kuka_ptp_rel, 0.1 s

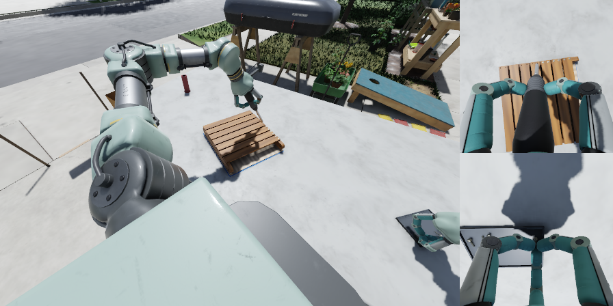R joints 74 28 -80 54 -134 100 54, 631 -265 778, 0 0 -100, -52 86 0, 5, tips 0 -11 131, 9 5 130, -9 5 130. L joints 115 76 -116 98 -104 66 -77, 540 463 965, 49 -16 -86, 12 -96 25, 27, tips 0 21 132, 18 -13 133, -18 -11 132. Torso joints 322. Base. Head 50 50. Camera 76 60 1351, 41 49 -77, 77 -64 0

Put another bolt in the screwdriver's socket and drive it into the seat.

R: PTP_REL {A1 -0.18, A2 -0.10, A3 0.04, A4 -0.34, A5 0.04, A6 -0.27, A7 -0.11}
R: GRIP(0.0)
R: SET_thumb({thumb_x 0.0, thumb_y -1.7, thumb_z 1.6})
R: SET_index({index_x 2.5, index_y 1.7, index_z 2.7})
R: SET_middle({middle_x -2.5, middle_y 1.9, middle_z 2.7})
L: PTP_REL {A1 -0.29, A2 -0.28, A3 -0.01, A4 -0.10, A5 0.03, A6 -0.37, A7 0.31}
L: GRIP(12.6)
